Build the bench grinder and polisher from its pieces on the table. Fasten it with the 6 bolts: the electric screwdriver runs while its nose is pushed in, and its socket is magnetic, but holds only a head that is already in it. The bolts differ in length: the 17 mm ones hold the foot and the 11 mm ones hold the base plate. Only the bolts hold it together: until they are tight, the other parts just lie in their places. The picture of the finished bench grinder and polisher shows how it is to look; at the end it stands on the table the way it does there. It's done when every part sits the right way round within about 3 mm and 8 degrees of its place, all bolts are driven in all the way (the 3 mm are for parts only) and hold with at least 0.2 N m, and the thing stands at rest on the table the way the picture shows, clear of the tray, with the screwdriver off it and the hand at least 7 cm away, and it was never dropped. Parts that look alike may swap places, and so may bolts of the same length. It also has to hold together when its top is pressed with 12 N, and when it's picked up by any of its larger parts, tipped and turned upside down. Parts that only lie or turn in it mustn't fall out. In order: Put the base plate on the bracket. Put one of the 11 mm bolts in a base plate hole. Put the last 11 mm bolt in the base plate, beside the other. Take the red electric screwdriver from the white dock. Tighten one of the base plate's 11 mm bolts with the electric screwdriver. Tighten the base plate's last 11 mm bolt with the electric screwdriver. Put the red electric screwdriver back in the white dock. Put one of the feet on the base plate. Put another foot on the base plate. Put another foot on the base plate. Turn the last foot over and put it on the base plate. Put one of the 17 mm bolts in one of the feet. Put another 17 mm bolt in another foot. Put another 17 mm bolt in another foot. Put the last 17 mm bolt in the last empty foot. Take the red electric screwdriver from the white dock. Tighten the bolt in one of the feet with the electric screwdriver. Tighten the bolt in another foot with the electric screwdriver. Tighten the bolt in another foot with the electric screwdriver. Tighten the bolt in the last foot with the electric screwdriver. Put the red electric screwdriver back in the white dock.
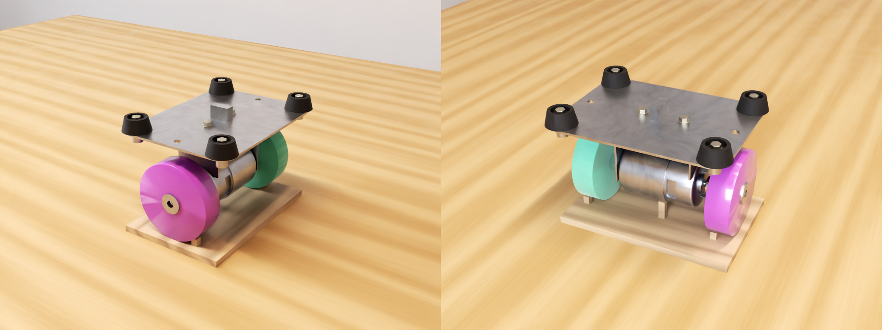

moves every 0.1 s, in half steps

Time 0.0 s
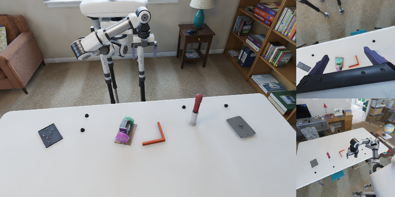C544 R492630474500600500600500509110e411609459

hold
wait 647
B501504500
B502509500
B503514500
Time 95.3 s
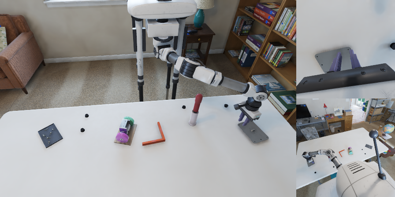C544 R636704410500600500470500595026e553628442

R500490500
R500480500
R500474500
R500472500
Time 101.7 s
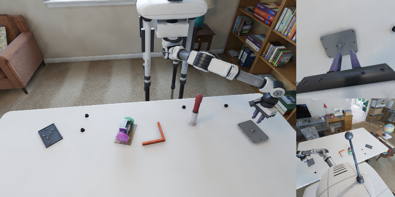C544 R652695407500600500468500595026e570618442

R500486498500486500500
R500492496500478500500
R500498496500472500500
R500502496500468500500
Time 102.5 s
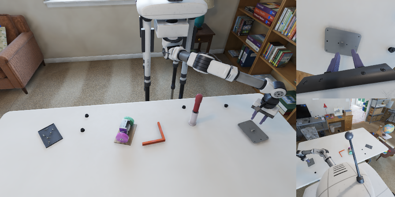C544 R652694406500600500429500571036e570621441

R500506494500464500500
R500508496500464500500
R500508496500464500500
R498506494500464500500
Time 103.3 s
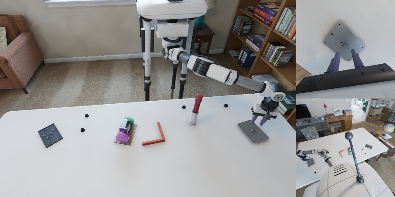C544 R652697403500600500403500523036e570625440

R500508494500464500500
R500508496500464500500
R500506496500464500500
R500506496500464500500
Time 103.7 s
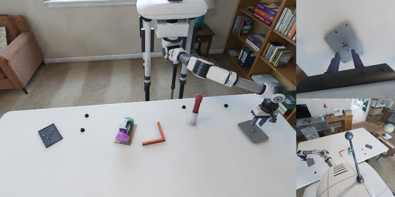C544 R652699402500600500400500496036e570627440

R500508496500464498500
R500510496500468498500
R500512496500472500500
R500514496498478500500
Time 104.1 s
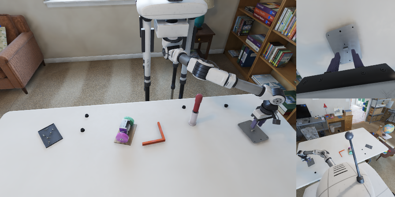C544 R652701402500600500404500473036e570630439

R500512498498486500500
R498508498500494500500
R500506498
hold
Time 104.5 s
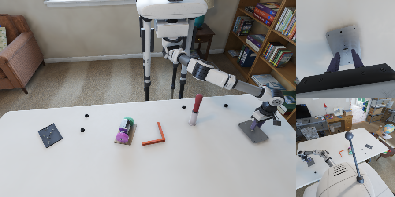C544 R652703401501600500405501468036e570631439

hold
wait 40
R500502502
R500506502
R500512500
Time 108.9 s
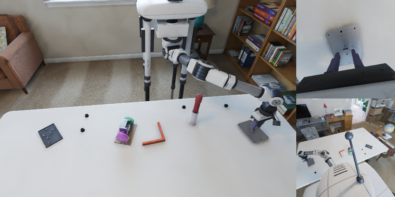C544 R652704401501600500405501468036e570631439

R500518500
R500522500
R500522500
R500520500
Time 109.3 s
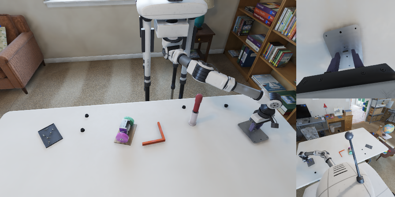C544 R652709401500600500405501469036e571633439

R500516500
R500512500
R500508500
hold
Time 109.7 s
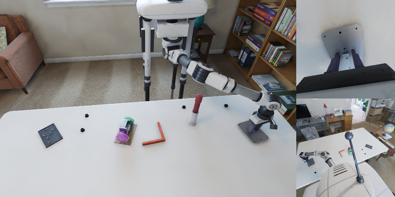C544 R652711401501600500405501469036e571635439

R500502500
hold
hold
R500500500
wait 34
R500500500500500500464
hold
hold
hold
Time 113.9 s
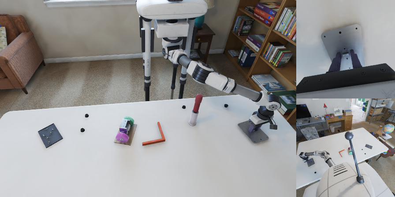C544 R652711401501600500405501468022e571635439

hold
hold
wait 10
R500496500e502490502
R500486500
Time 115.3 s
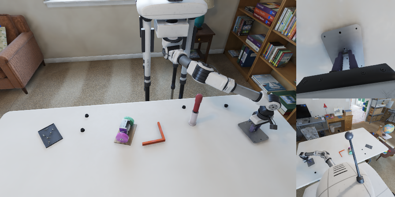C544 R652711401500600500405500468017e571634439

R500468500e502468500
R500450500e500450500
R500440500e502440498
R500440500e500440498
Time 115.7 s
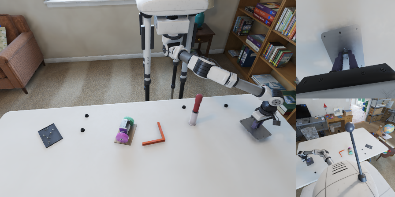C544 R652702401501600500405501468017e571625439

R500438500e500438498
R500440500e500440496
R500448500e500448496
R500462500e500460494
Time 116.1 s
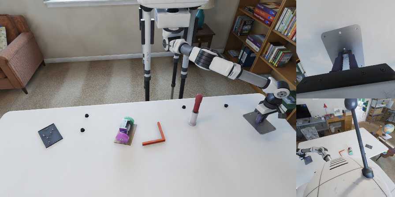C544 R652689401501600500405501468017e571613440

R500476500
hold
hold
hold
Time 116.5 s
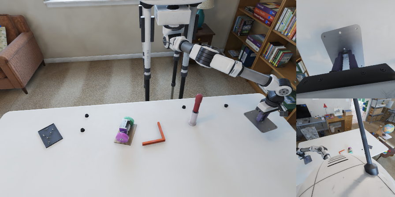C544 R652687401501600500405501468017e571610440

hold
R500498500
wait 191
R500496500
R500492500
R500480500
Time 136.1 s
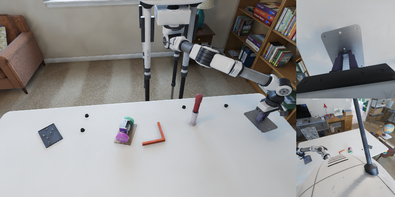C544 R652686401501600500405501468017e571610440

R500466500
R500450500
R498434500
R500422498
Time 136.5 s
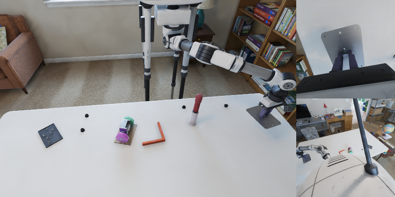C544 R652676401501600500405501469017e571605440

R500416498
R500414500
R500412502
R500418504
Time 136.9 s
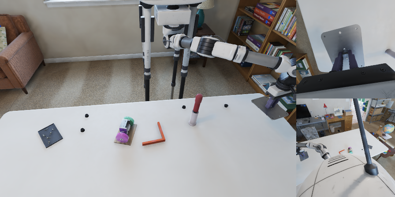C544 R652658401501600500405501468017e571597443

R500422502
R500436500
R500452500
R500468500
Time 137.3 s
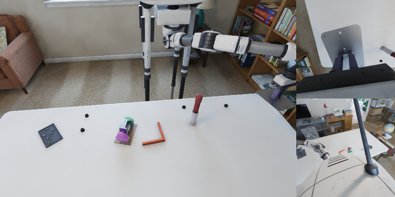C544 R652644401501600500405501468017e573593445

R500482500
R500492500
hold
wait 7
B500499500
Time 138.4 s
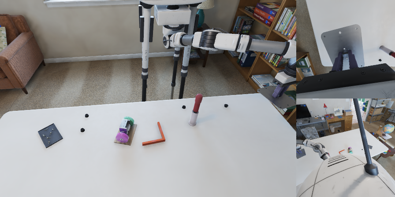C544 R652642401501600500405501468017e573592446

B500495500
B499491500
B499486500
B499482500
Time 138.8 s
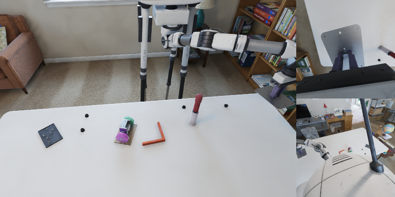C544 R648642401500600500405500468017e570592446

B499478500
B499475500
B498471500
B498468500
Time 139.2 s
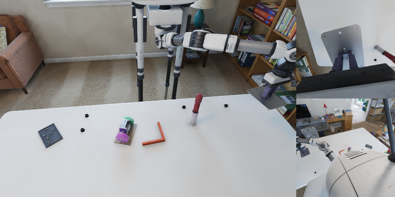C544 R637642401500600500405500468017e559592445

B498465500
B498463500
B498461500
B498459500
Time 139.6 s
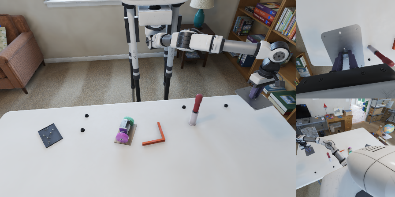C544 R623642400501600500405501468017e543592445

B498458500
B497457500
B497456500
B497456500
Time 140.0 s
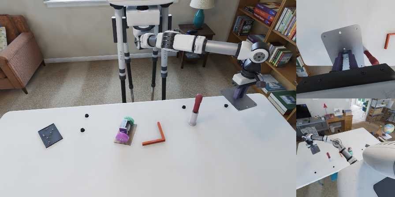C544 R605642400501600500405501468017e524592444

B498457500
B498458500
B498459500
B498460500
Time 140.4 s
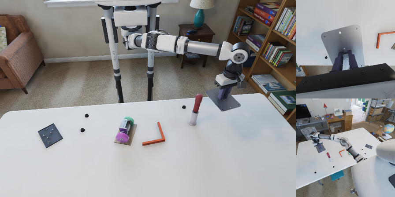C544 R584642399501600500405501468017e505592443

B498462500
B498465500
B498468500
B498471500
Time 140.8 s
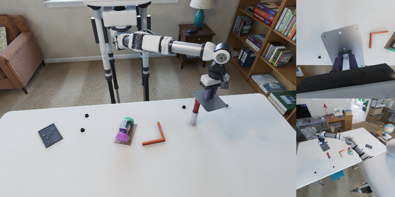C544 R568642398501600500405501468017e490592443

B498475500
R500498500 B499478500
B499482500
B499486500
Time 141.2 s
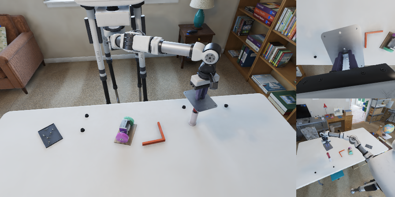C544 R558642398501600500405501468017e480592443

B500491500
B500495500
hold
hold
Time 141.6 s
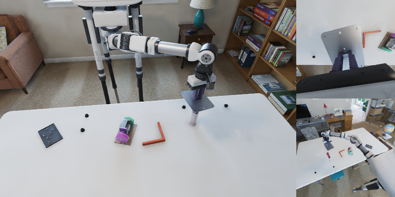C544 R555642398501600500405501468017e477592442

hold
hold
hold
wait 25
R498498500500498500500
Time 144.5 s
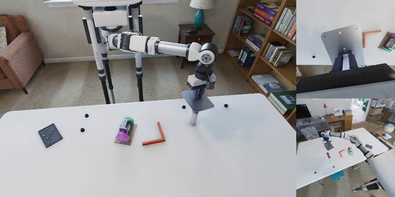C544 R556642398501600500405501468017e477592442

R496500500500496500500
R492504499500490500500
R486506499500484500500
R478510498500476500500
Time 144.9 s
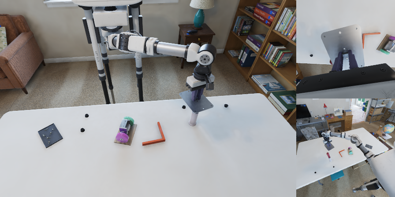C544 R554643398500600500408500462017e475592441

R474514500500468500500
R470516500500464500500
R470516498500462500500
R468516498502462500500
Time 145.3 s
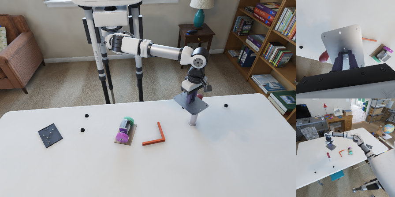C544 R548646397501600500421500439017e467592439

R468516500502462500500
R468516500500462500500
R468516498500462500500
R468516498500464500500
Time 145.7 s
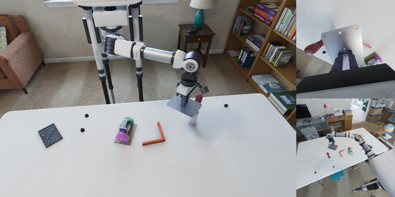C544 R541650397501600500442501419017e459593436

R468516500500464500500
R468516500500462500500
R468518498500462500500
R468518498502462500500
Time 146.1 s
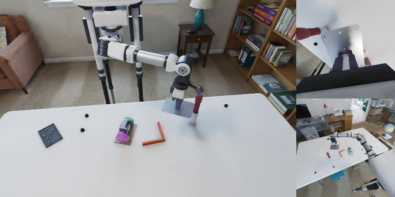C544 R534655397501600500467500405017e451594434

R468516500502462500500
R468516500500462500500
R470516498500462500500
R470516498500462500500
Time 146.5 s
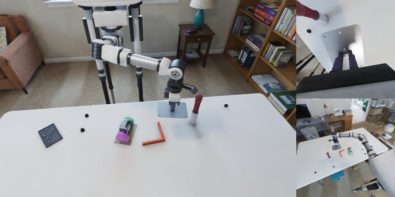C544 R527659396500600501496501400017e444597433

R470516500500462500500
R468516500500464500500
R468516500500464500500
R468518498500462500500
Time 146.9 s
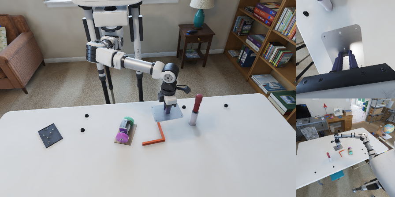C544 R520663396500600501524501403017e437599432

R468518498500462500500
R468516500502462500500
R468516500500462500500
R468518500500462500500
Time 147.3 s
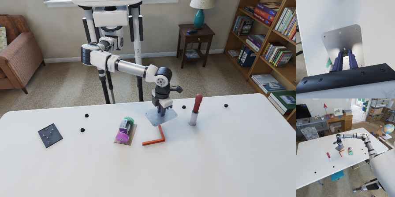C544 R513667396500600501552501414017e431602432

R468518498500462500500
R468516498500462502500
R468516500500464502500
R468516500500464500500
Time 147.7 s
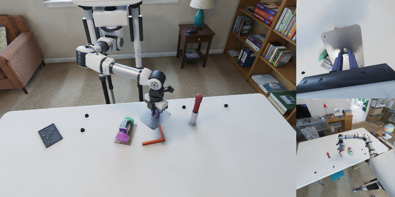C544 R506671396499600501574501433017e425605433

R468516500500462500500
R468516500500462500500
R468516498500462500500
R472516498502464500500
